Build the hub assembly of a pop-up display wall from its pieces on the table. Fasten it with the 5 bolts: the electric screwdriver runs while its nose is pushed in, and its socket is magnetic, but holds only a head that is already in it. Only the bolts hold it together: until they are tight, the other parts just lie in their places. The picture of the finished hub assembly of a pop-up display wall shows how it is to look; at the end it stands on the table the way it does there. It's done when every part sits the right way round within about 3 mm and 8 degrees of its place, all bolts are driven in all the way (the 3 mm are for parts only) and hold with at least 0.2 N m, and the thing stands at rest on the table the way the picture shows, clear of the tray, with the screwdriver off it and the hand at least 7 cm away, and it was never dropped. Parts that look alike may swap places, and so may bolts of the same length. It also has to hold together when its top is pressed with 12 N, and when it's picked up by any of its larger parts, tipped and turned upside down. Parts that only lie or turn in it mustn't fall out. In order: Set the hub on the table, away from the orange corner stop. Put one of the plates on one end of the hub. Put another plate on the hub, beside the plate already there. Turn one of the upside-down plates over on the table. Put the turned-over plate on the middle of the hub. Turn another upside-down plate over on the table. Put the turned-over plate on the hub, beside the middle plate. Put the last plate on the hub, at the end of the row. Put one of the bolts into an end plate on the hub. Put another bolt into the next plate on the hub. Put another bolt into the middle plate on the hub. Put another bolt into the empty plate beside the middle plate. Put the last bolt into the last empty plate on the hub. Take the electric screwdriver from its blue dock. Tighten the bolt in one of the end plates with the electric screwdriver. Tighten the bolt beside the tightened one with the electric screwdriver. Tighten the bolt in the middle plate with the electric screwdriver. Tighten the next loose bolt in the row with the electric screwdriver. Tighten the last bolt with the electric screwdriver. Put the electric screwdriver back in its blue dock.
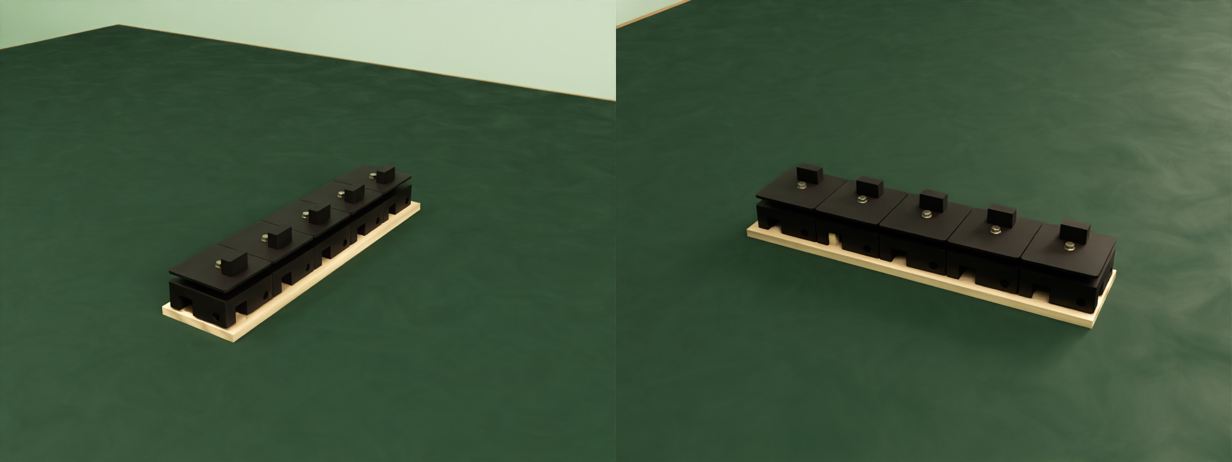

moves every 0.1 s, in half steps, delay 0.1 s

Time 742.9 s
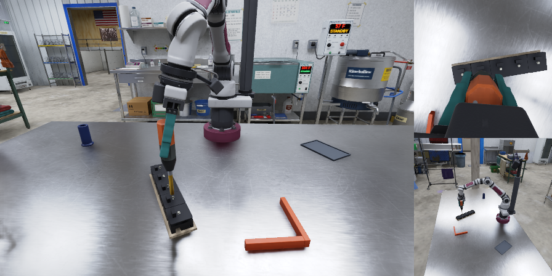C523 R477550349477597496486501599034

hold
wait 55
R500502502
R500506502
R502508502
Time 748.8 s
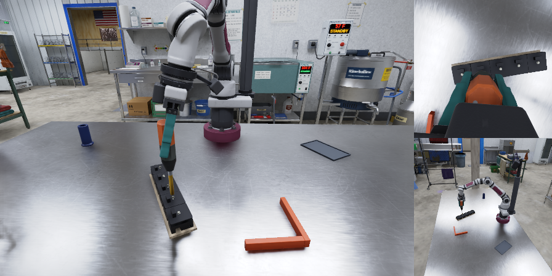C523 R477551349477597496486500599034

R502508500
R500506500
R500504502
R500502502
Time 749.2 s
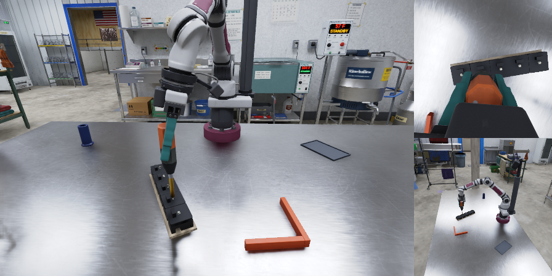C523 R478553349477597496486501599034

R500502502
R500502500502500500500
R500504498
R501502496
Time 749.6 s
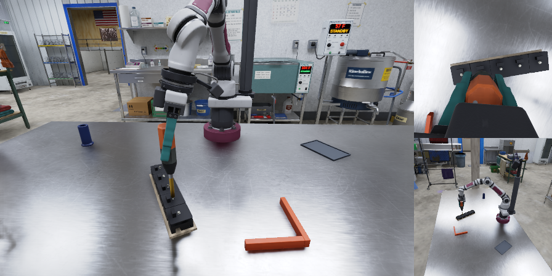C523 R478553349477597496486500599034

R501502494
hold
R500502498
hold
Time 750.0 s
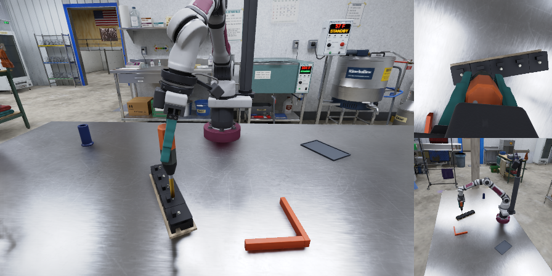C523 R478553349477597497486499599034

hold
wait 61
R500500500
R500498502
R500496502498494500500
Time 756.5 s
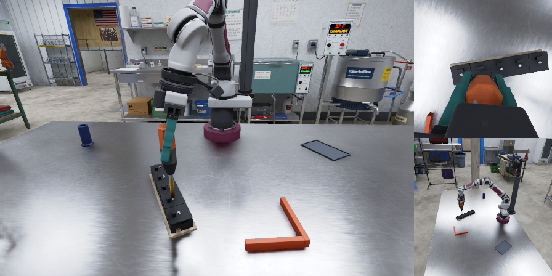C523 R478553349477597497486500599034

R500496500500488500500
R500494500500482500500
R500494498500478500500
R500492498500478500500
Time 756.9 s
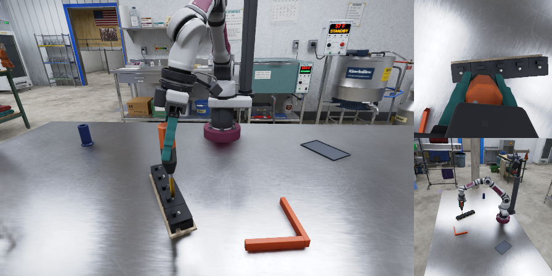C523 R478552349478597494476500597034

R500492498500478500500
R502494498500476500500
R502494498500476500500
R500494498500482500500
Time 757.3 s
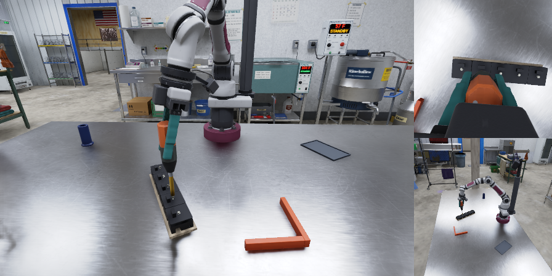C523 R478551348479597490459500591034

R500494500500486500500
R500494500
R500494500
hold
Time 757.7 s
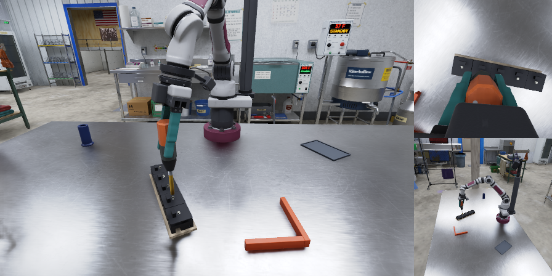C523 R478550348480597489452500588034

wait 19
R502496500
hold
R500498500500498500500
hold
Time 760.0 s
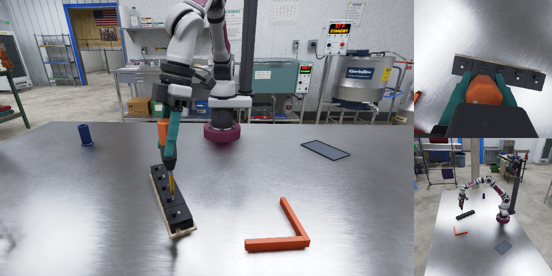C523 R478550348480597489452500588034

hold
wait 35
R500502500
R500508500
R502510500
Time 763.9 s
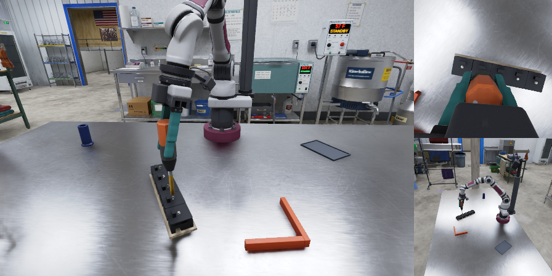C523 R478551348480597489451500587034

R502508500
R500506500
hold
R500500500
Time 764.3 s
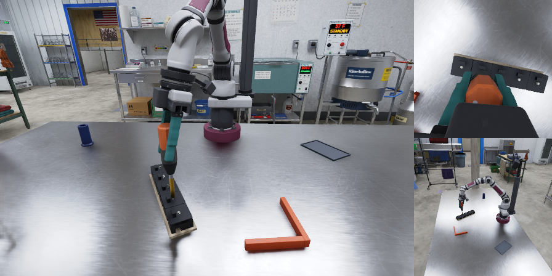C523 R478553348480597489451500587034

R500500500
R500502498
hold
R499500496
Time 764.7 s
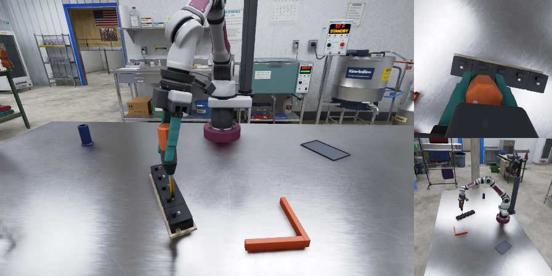C523 R478553348480597489451500587034

hold
R499500496
R498500498
hold
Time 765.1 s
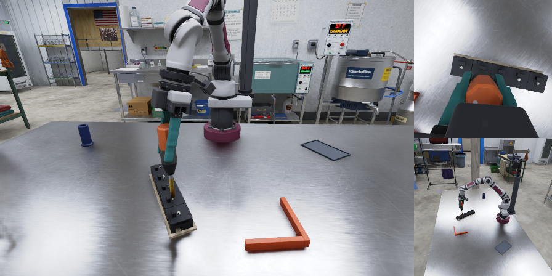C523 R478553348481598490451499587034

R500500500
hold
R500502498
hold
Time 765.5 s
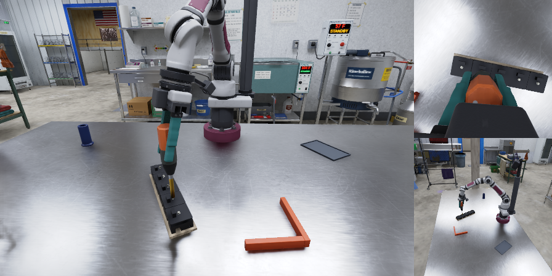C523 R478553348480597489451500587034

hold
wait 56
R500500500
R500496502
R499494504498504500500
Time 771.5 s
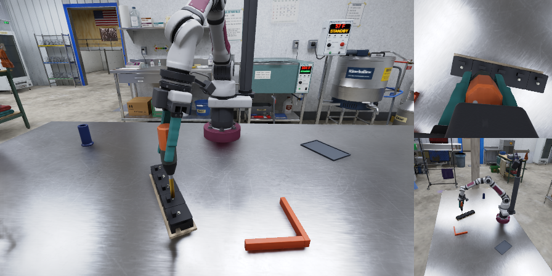C523 R478553348480597489451500587034

R500494502500508500500
R500496502500514500500
R500498500500518500500
R500496502500520500500
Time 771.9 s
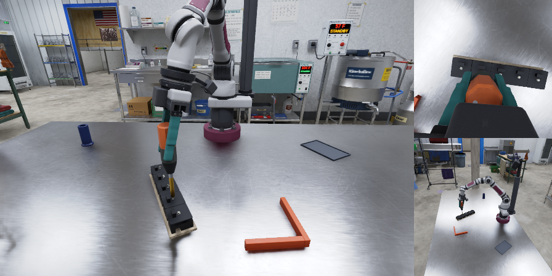C523 R477552349479597490458500591034

R500496502500522500500
R500496502500522500500
R500496500500522500500
R500496502500524500500
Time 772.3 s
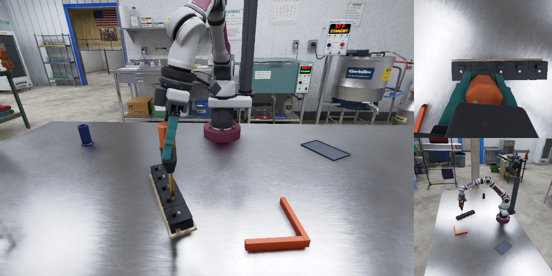C523 R478552349478597494473500596034

R500496502500524500500
R500496502500522500500
R500496502500522500500
R500496502500522500500
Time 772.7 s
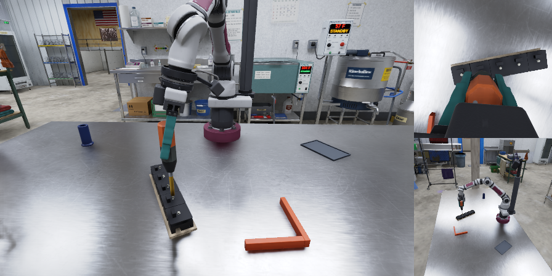C523 R478551350477597498493500600034

R500494500500522500500
R502494500500522500500
R502496502500522500500
R499498504500520500500
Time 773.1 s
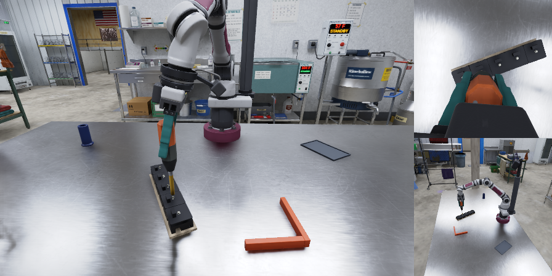C523 R478551350477597501507500600034

R500498502500516500500
R500496500500510500500
R500494500
R500494500
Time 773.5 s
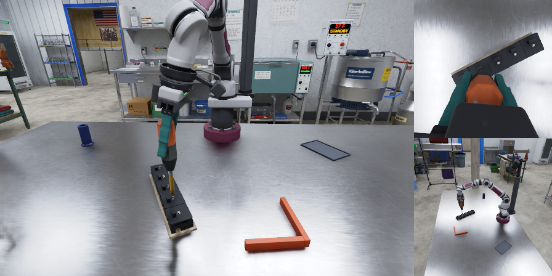C523 R478550350477597504517500599034

hold
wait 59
R500500500
R500504500
R502508498
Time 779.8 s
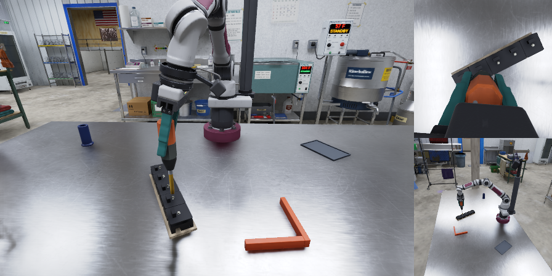C523 R478550350477597504517500599034

R502510498
R500508500
R500506500
hold
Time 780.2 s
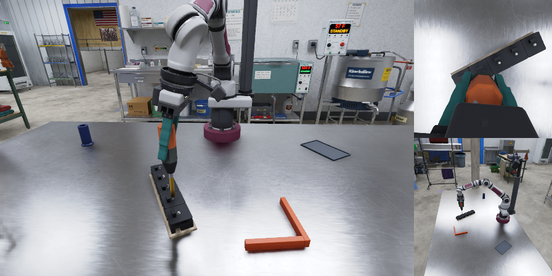C523 R478552350477597504517500599034

R502500500
hold
R500502500
R498502498
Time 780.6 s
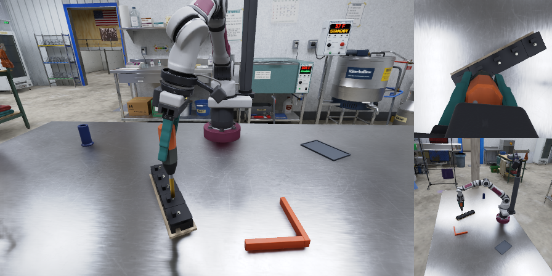C523 R478553350477597504517500599034

R499502496
hold
R501500496
hold
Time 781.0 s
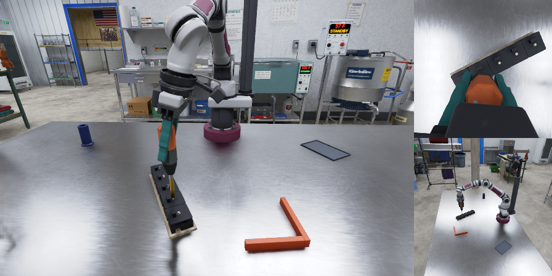C523 R478553350477597505517499599034

R498502498
hold
hold
hold
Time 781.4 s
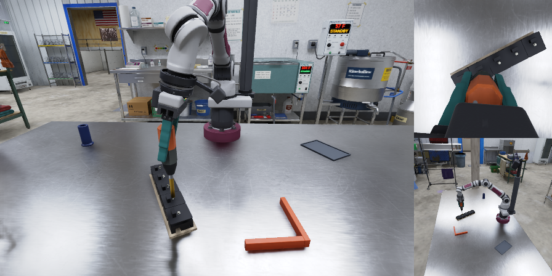C523 R478553350477597505517499599034

hold
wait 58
R500500500
R500496502
R500496502498498500500
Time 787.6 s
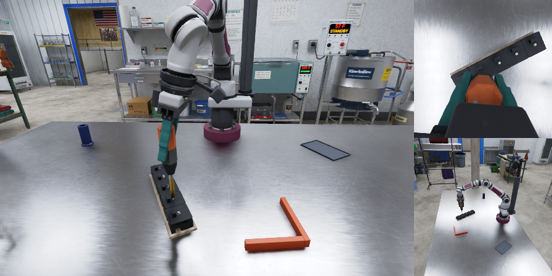C523 R478553350477597504517500599034

R500494500500494500500
R500494498500486500500
R500494498500480500500
R500494498500478500500
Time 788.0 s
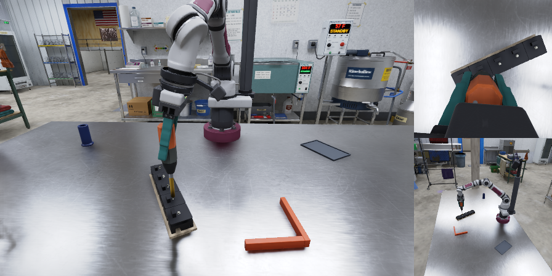C523 R478552350477597502510500600034

R500492498500478500500
R500492498500476500500
R500494498500476500500
R500494498500478500500
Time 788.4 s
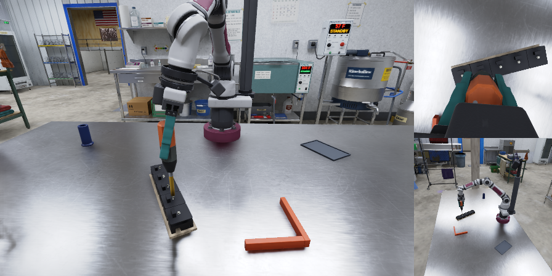C523 R478551349477597498492500600034

R500494498500484500500
R500496500500490500500
R500494500500494500500
hold
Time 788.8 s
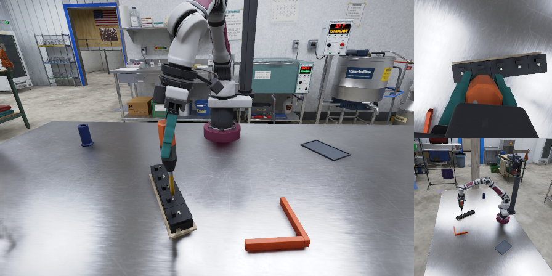C523 R478550349477597495481500598034

R500494500
hold
hold
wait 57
R500502500
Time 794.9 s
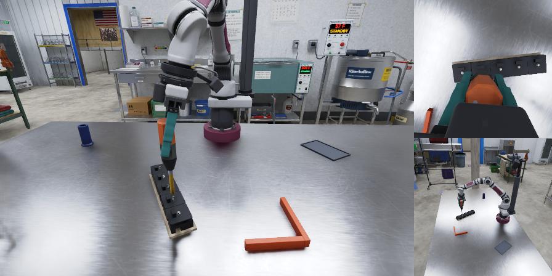C523 R478550349477597495481500598034

R500506502
R500508502
R500508502
R502506502
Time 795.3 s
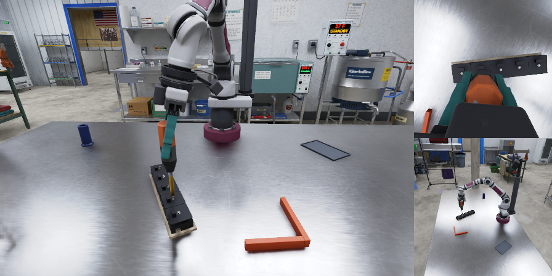C523 R478552349477597495481500598034

R502504500
R500502500
R500502500
R500500500
